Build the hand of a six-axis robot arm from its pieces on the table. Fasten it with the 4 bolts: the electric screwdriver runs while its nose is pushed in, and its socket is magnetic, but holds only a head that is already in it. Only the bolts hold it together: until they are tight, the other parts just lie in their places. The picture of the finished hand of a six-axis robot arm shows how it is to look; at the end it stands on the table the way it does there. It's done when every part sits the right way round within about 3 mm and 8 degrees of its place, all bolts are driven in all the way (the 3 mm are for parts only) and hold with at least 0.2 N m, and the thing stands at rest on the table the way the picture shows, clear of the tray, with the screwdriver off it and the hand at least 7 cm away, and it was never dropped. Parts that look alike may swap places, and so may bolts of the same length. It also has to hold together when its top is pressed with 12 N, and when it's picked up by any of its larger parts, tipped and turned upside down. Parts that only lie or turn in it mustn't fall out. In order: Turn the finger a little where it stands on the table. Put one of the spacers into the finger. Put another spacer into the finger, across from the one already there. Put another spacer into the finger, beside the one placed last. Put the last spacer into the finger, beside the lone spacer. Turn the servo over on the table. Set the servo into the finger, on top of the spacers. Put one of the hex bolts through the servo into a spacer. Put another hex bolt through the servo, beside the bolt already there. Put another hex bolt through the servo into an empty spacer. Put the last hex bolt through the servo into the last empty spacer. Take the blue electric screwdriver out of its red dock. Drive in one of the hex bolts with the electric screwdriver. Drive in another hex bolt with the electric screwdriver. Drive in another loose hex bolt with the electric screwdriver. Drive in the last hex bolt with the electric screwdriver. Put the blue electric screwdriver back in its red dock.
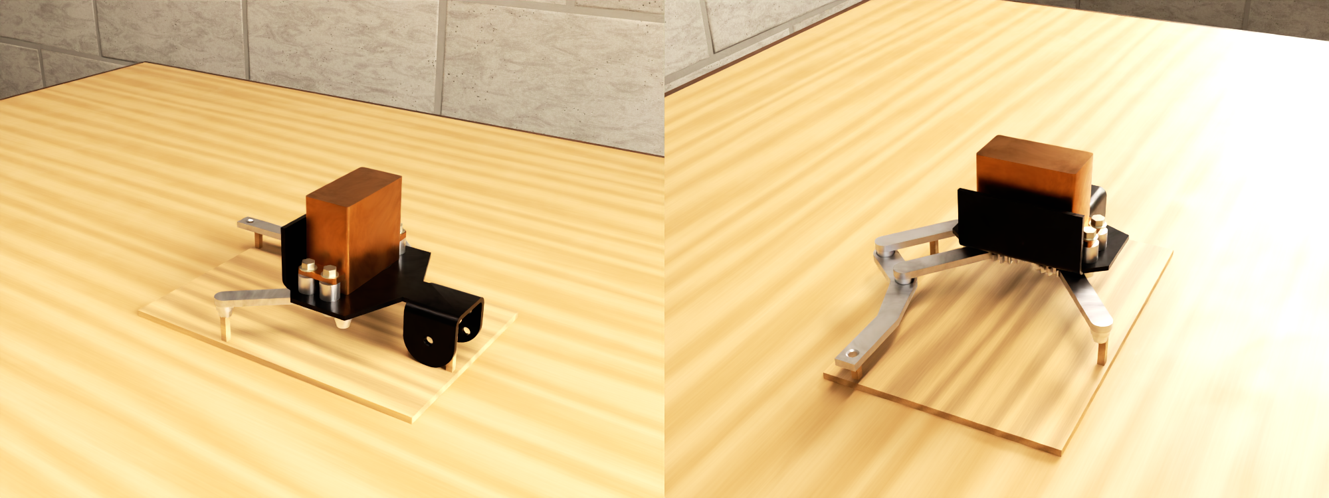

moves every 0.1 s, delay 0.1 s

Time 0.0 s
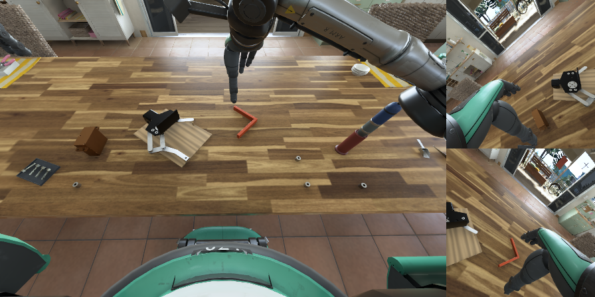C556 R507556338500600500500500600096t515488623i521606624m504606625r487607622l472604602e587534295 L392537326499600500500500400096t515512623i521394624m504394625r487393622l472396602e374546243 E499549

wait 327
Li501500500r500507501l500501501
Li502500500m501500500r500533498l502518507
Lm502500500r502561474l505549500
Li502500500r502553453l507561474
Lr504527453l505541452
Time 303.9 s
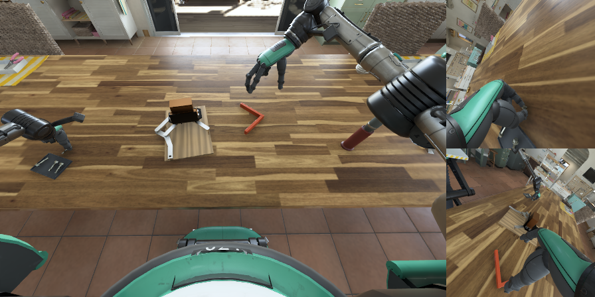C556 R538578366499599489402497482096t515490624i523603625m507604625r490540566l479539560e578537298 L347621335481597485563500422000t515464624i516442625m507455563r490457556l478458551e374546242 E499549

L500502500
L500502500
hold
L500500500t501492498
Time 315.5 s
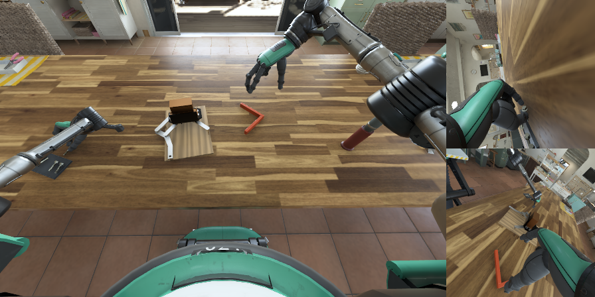C556 R538578366499599489402497482096t515490624i523603625m507604625r490540566l479539560e578537298 L348623336441561447567500426007t515469624i516437625m506457574r490459566l479461560e388563262 E499549

Lt500501500i499499500
L500499500t501497499i500503499m500500499r500500499l500500499
Lt501492498i501508498m500500497r500500497l500500497
Li501508498l501500497
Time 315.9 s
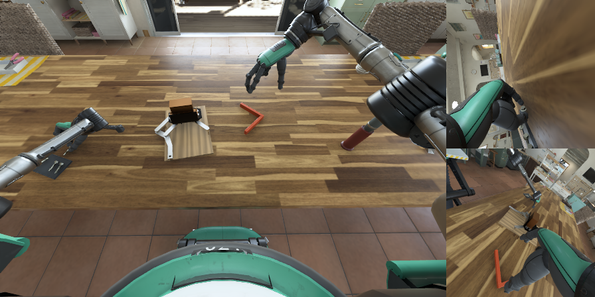C556 R538578366499599489402497482096t515490624i523603625m507604625r490540566l479539560e578537298 L348623336441561448567501426006t514468624i515437625m506456574r490459566l479461559e388564262 E499549

Lm500500497r500500497
Lt501495499m500500497r500500497l501499498
Lt501495499i501505499m500500497l500500498
Lt501501500i500499500m500500497r500500497l500500498
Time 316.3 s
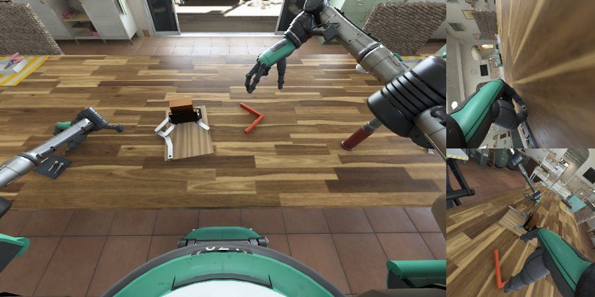C556 R538578366499599489402497482096t515490624i523603625m507604625r490540566l479539560e578537298 L348623336441561448567500426001t515465623i516441624m506456570r490459562l479460556e388564262 E499549

Lt500502501r500499498l500499498
Lt500502501i499498501m500499500r500499500l500499500
Lm500500502r500500502l500500502
Lm500500503
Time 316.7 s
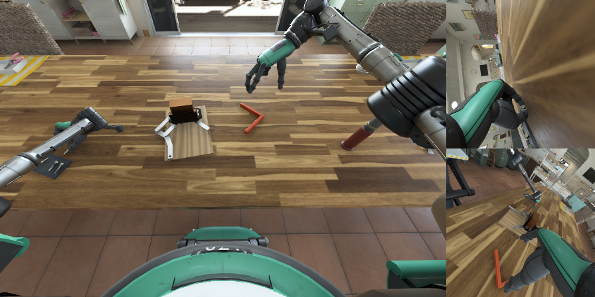C556 R538578366499599489402497482096t515490624i523603625m507604625r490540566l479539560e578537298 L348623336441561448567500426004t515467624i516440625m506456567r490459560l479460554e388564262 E499549

Lt500502500i500499500r500500502
Lm500500502r500500502l500500502
Li500499500m500500502
Lm500500502r500500502l500500502
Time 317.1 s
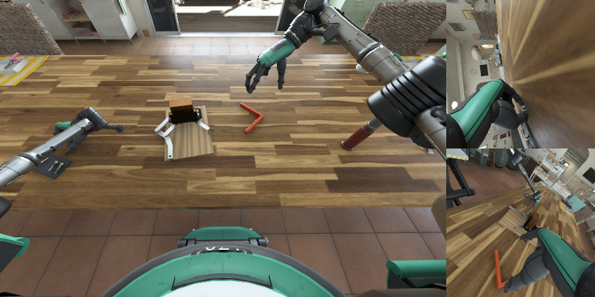C556 R538578366499599489402497482096t515490624i523603625m507604625r490540566l479539560e578537298 L348623336441561448567500426006t515468624i515438625m506456570r490459562l479460556e388564262 E499549

Lm500500502r500500502l500500502
Lm500500502
L500500499m500500502r500501502l500501501
hold
L499500499
hold
Lt500501501
hold
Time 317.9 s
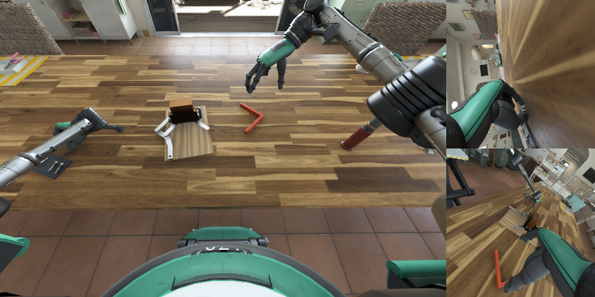C556 R538578366499599489402497482096t515490624i523603625m507604625r490540566l479539560e578537298 L348623336441561447567500426007t515469624i515437625m507456574r490460566l479461559e388564262 E499549

hold
Lt501501500
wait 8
Lt502500500
hold
Lt501496500i500503500
Lt500495500i500505500
Lt500494500i500505500
Lt501494500i501506500
Lt501497499i501504499
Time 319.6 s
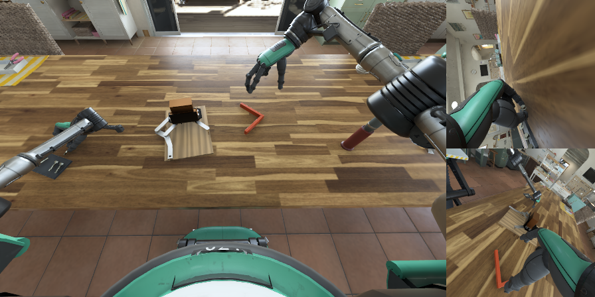C556 R538578366499599489402497482096t515490624i523603625m507604625r490540566l479539560e578537298 L348623336441561448567500426002t515466625i515440626m507456574r490460566l479461559e388564262 E499549

Lt501493497i501508497m500500498r500499498l500500499
Lt501490496i502511495m500500497r500500497l501500497
Li502510496m500500497
Li501507498m500500497r500500497l501499497
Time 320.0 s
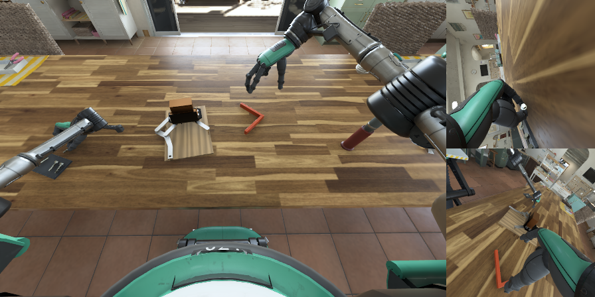C556 R538578366499599489402497482096t515490624i523603625m507604625r490540566l479539560e578537298 L348623336441561448567501426000t515462623i516445625m507456572r490460564l479461558e388564262 E499549

Lt501493498m500500497r500500497
Lm500500497r500500497l500500498
Lm500500497r500500497l500500498
Lm500500497l500500498
